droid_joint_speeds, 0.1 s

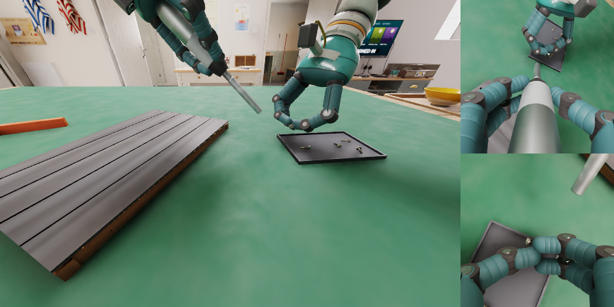R joints 119 70 -103 106 129 -55 11, 440 -112 29, -27 43 -86, 85 52 -1, 0, tips 0 -5 129, 12 4 130, -12 4 129. L joints 102 72 -68 118 -65 48 -92, 451 25 140, -4 -70 -71, -87 -32 37, 19, tips 0 20 145, 12 -16 147, -12 -16 146. Torso joints 361. Base. Camera 181 -1 143, 84 -1 -54, -1 -100 0

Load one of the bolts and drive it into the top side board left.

[-0.06, -0.02, -0.04, -0.16, 0.41, -0.01, 0.84, 1.00, 0.000, 0.000, 0.000, 0.000, 0.000, 0.000, 0.000, 0.000, 0.000, 0.00, 0.01, 0.00, 0.01, 0.00, 0.00, 0.00, 0.96, 0.000, 0.000, 0.000, 0.000, 0.000, 0.000, 0.000, 0.000, 0.000, 0.000, 0.000, 0.000, 0.00]
